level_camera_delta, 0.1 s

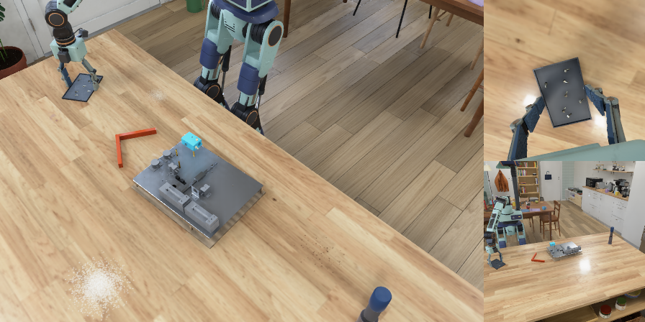R -592 987 1235, 0 100 0, 98 0 -19, 95. Base. Camera 1765, 0 75 66, 100 0 0

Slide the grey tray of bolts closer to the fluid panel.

R500499500500500500484 B500500500
